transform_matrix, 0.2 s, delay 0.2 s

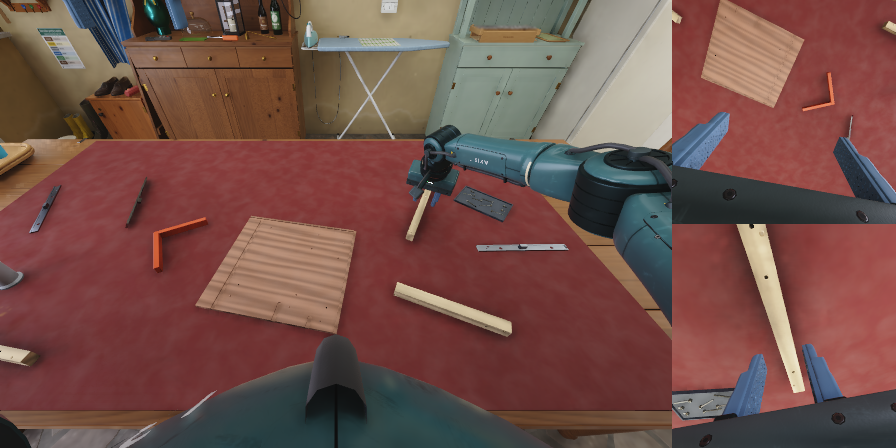R 674 -248 63, 29 -12 -95, 44 90 2, 39. L 523 258 481, 0 0 -100, 0 100 0, 110. Base. Head 0 45. Camera 111 0 526, 71 0 -71, 0 -100 0
right matrix: -0.848 0.442 0.292 0.674 0.425 0.897 -0.121 -0.248 -0.315 0.022 -0.949 0.063; gripper: 0.039
left matrix: -1.000 -0.001 -0.001 0.523 -0.001 1.000 0.005 0.258 0.001 0.005 -1.000 0.481; gripper: 0.110
base: 0.000 0.000 0.000
head: 0.000 0.784

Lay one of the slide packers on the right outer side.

right matrix: -0.847 0.442 0.296 0.675 0.427 0.897 -0.118 -0.249 -0.318 0.026 -0.948 0.055
left matrix: -1.000 -0.001 0.000 0.523 -0.001 1.000 0.005 0.258 0.000 0.005 -1.000 0.481
head: 0.003 0.784
